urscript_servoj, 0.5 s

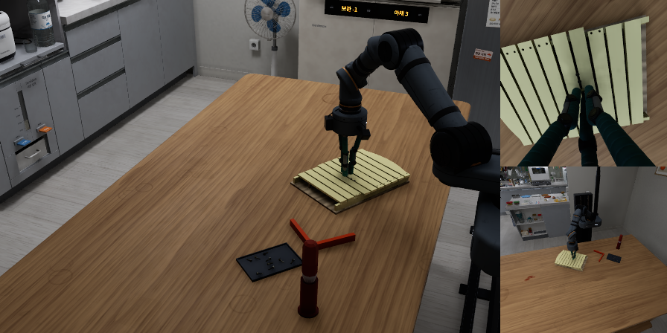R joints 0 42 49 85 -15 54 -53, 533 -285 54, -2 1 -100, 6 100 1, 10. Torso joints 710. Base. Camera 192 1249 945, 34 -80 -49, -92 -39 -2
servoj([0.0048, 0.7256, 0.8598, 1.4883, -0.2537, 0.9504, -0.9252])
rq_move(236)
set_torso([0.710])
set_base([0.000, 0.000, 0.0000])

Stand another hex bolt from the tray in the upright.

servoj([0.0095, 0.7240, 0.8795, 1.4820, -0.2522, 0.9381, -0.9243])
rq_move(237)
